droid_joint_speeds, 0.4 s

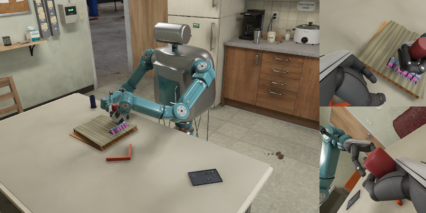R joints 31 29 -31 90 117 -57 12, 453 -39 171, -50 87 -3, 87 49 -7, 0, tips 35 66 101, 20 39 66, 5 39 66. L joints 65 12 -37 75 70 -99 34, 510 35 179, -66 -34 -68, -74 44 50, 14, tips 15 -26 124, 15 -68 125, 7 -44 74. Torso joints 268. Base. Camera 1225 1208 899, -58 -69 -43, -76 65 -3

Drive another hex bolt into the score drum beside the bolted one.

[-0.01, -0.01, 0.00, 0.00, -0.01, 0.01, 0.00, 1.00, -0.001, -0.003, 0.003, 0.000, 0.000, 0.000, 0.000, 0.000, 0.000, 0.00, 0.00, 0.00, 0.00, 0.00, 0.00, 0.00, 0.85, 0.000, 0.000, 0.000, 0.000, 0.000, 0.000, 0.000, 0.000, 0.000, 0.000, 0.000, 0.000, 0.000]
